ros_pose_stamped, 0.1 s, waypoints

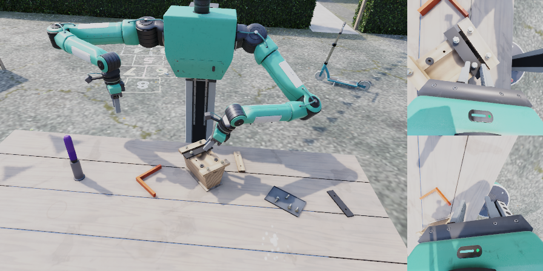R 361 -344 1013, 0 0 -100, -87 -50 0, 46. L 438 70 894, -8 -51 -85, -99 12 2, 25. Base. Camera 1412 95 1659, -81 -4 -59, -7 100 4
right_pose: {position: {x: 0.3613, y: -0.3440, z: 1.0133}, orientation: {x: -0.866, y: 0.499, z: 0.001, w: 0.002}}
right_gripper: {position: 0.0461}
left_pose: {position: {x: 0.4377, y: 0.0704, z: 0.8942}, orientation: {x: 0.642, y: -0.718, z: 0.171, w: 0.208}}
left_gripper: {position: 0.0251}
base: {forward: 0.0000, left: 0.0000, turn_left: 0.000}

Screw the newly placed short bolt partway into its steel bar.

right_pose: {position: {x: 0.3612, y: -0.3433, z: 1.0136}, orientation: {x: -0.866, y: 0.500, z: 0.000, w: 0.004}}
left_pose: {position: {x: 0.4371, y: 0.0677, z: 0.8991}, orientation: {x: 0.657, y: -0.733, z: 0.109, w: 0.137}}
left_gripper: {position: 0.0255}
base: {forward: -0.0001, left: 0.0002, turn_left: 0.000}
